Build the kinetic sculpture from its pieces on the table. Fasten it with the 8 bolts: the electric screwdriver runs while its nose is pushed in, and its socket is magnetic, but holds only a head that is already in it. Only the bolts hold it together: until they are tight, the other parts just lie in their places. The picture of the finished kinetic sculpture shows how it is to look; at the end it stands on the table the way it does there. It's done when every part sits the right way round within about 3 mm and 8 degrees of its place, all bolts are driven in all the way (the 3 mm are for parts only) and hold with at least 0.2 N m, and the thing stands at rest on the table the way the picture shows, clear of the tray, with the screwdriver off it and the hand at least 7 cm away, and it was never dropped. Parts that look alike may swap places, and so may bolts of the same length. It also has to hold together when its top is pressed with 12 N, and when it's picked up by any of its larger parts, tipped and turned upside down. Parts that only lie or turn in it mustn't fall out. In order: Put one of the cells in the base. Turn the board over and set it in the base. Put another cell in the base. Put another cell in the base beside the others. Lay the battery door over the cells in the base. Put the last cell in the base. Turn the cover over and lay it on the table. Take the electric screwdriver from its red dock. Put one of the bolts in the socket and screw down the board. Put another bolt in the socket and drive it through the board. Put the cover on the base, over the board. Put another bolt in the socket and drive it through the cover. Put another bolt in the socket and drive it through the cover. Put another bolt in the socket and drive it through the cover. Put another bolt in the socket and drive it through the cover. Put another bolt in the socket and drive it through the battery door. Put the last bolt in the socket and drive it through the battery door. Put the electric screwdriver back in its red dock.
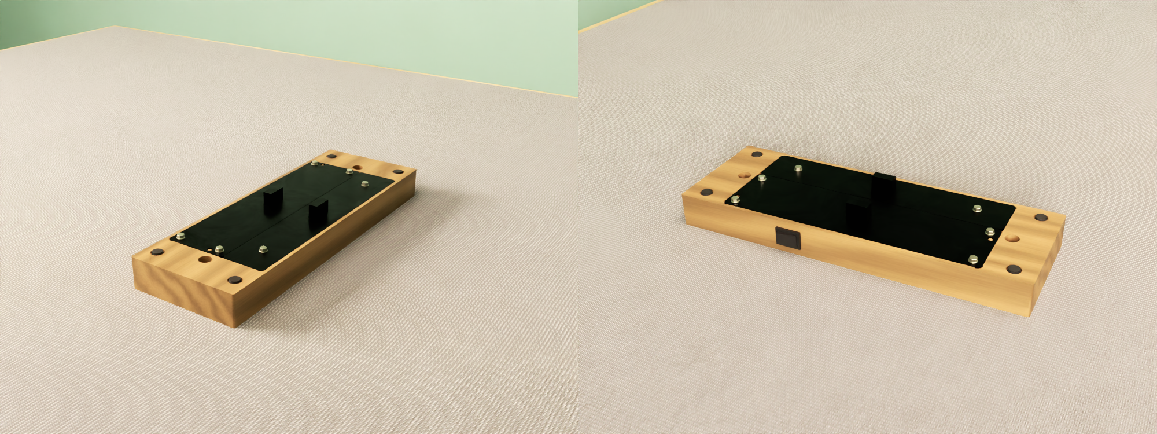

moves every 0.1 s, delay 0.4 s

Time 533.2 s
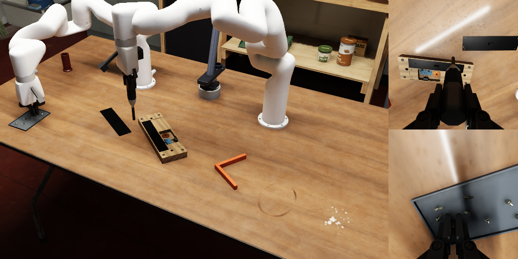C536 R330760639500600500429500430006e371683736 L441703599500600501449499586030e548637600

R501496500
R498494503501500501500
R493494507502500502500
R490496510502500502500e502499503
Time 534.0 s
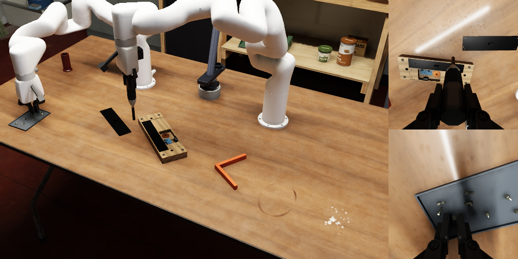C536 R329758641498600502429500430011e371681736 L441703599500600501449499586030e548637600

hold
hold
hold
hold
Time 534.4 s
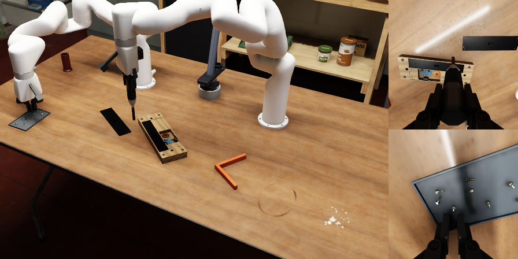C536 R327758643496600504429500430011e372680737 L441703599500600501449499586030e548637600

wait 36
R499500500500500500503
R500501500500501500503
R500501500500502500503
R500501500500503500503
R499501500500503500494
R499504500
R500505499
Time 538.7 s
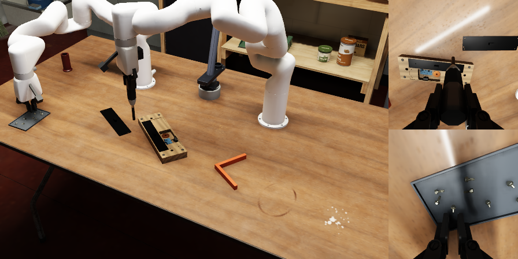C536 R327758643496600504428500430014e372680737 L441703599500600501449499586030e548637600

R500505500
R500503500
hold
R500501500
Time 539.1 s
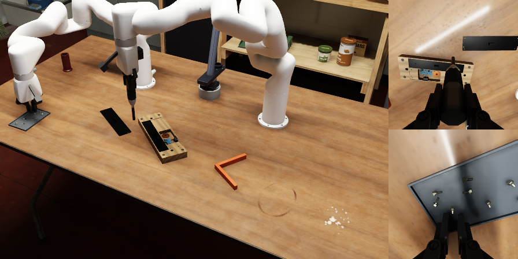C536 R326759643496600504426500433008e371681736 L441703599500600501449499586030e548637600

R500501500
R500502500500500500495
hold
hold
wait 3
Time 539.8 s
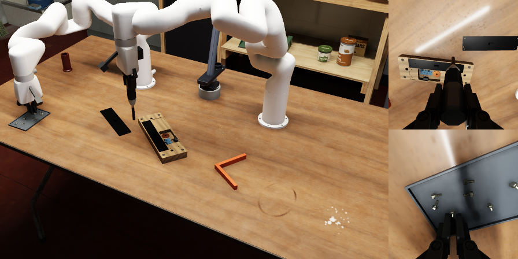C536 R326760643496600504426500433008e371681736 L441703599500600501449499586030e548637600

hold
hold
R500501500
R500499500
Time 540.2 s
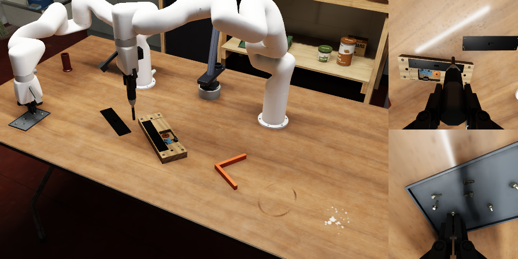C536 R326760643496600504426500433002e371681736 L441703599500600501449499586030e548637600

R500497500
R500494501
R500492501
R500491500
R500492499
R500495499
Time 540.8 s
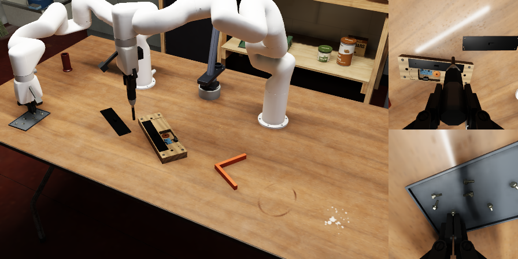C536 R326760643496600504426500433002e371681736 L441703599500600501449499586030e548637600

hold
hold
hold
hold
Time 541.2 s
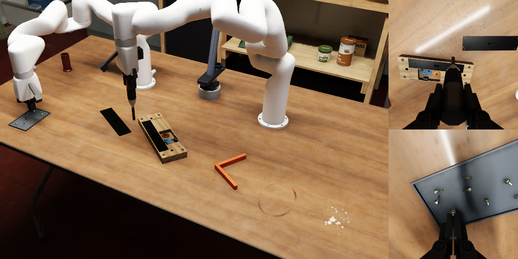C536 R326756643496600504426500433002e372679736 L441703599500600501449499586030e548637600

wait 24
R499497501
R496490504
R491479507
R487468511e508480503
R486457514e512471502
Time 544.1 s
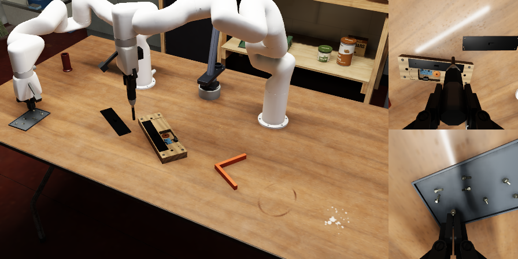C536 R326756643496600504426500433002e372679736 L441703599500600501449499586030e548637600

R484445518e517464502
R487436521e522458500
R491431522500498499500e528453498
R498428520500496499500e535449493
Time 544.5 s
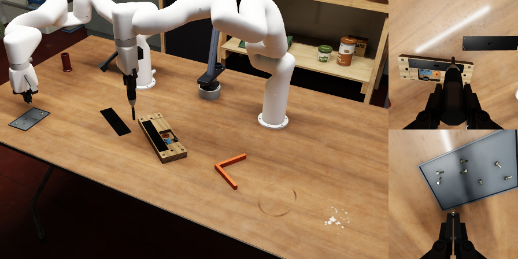C536 R323746646496600504426499432002e374675737 L441703599500600501449499586030e548637600

R505432517500495499500e541448488
R512441510500494500500e548448480
R517461503500493499500e550453472
R518479498500493499500e552458462
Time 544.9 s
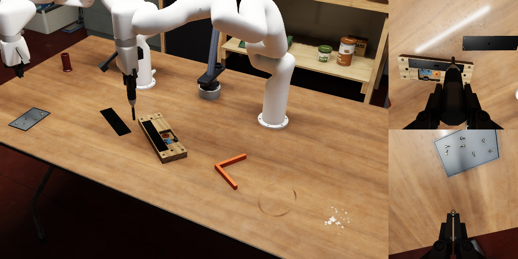C536 R318719655496600503427499431002e383658738 L441703599500600501448499586030e548637600

R515494496500494499500e552465452
R511505495500496499500e548474443
R507503497500498501500e546483437
R503502499e540493437
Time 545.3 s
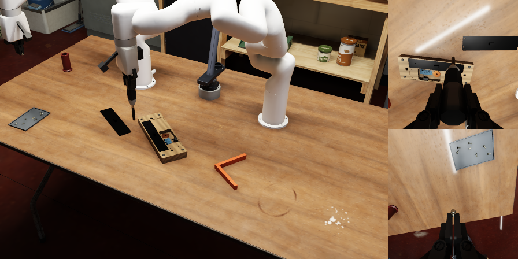C536 R323697658495600503434499425002e402636730 L441703599500600501448499586030e548637600

R500508498499500500500e519500461
R501513497500500499500e499501493
R500512496e494500505
R502512489 L500499500
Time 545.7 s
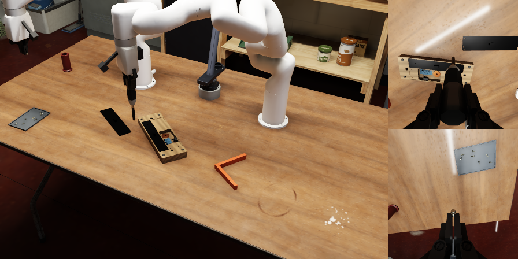C536 R327697656495600504438499421002e423624707 L441703599500600501449499586030e548637600

R501518489500501500500e496501494
R499523488500502500500
R498529487500503500500e491503490
R498533486499503501500
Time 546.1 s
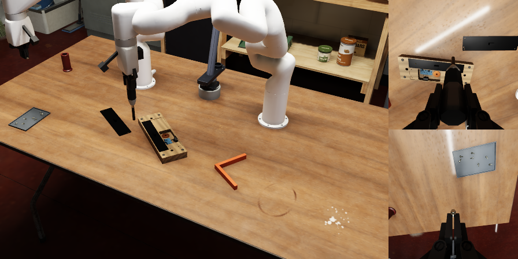C536 R328702654495600503439500421002e426624697 L441703599500600501448499586030e548637600

R496537489499505501500e487505490
R497541489499505500500e484506490
R498543491500505500500
R498543494500505501500e484508490
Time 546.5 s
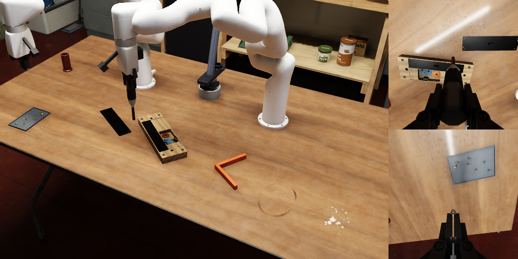C536 R327712649496600504436501423002e424626693 L441703599500600501449499586030e548637600

R499539495499505501500
R499533497499505501500e486507494
R501523497499503501500
R499510499499502501500
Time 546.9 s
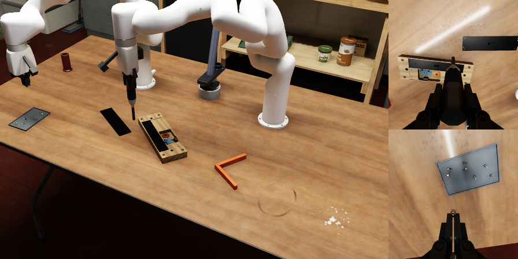C536 R326730644497600504431501428002e417629687 L441703599500600501449499586030e548637600

R500504500500501500500
hold
hold
hold
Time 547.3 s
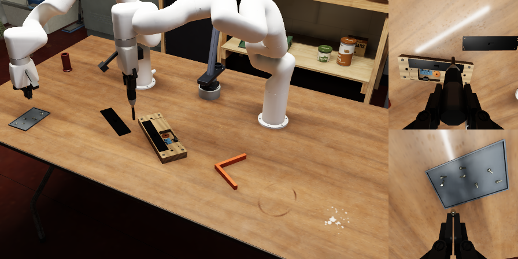C536 R326742643496600504427499432002e411631684 L441703599500600501449499586030e548637600

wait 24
L501500500e500496508
Le500493517
L501495500e500491522
L501488498e499492524
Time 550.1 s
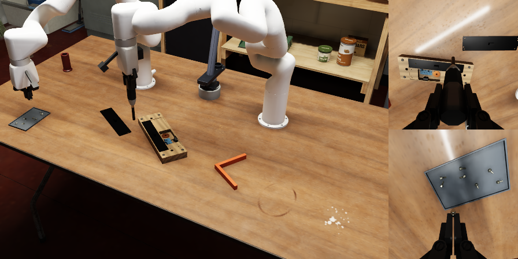C536 R326743643496600504426500433002e411632684 L441703599500600501449499586030e548637600

L500480498e498493524
L499474500e497496522
L499471502e496498519
L500474502
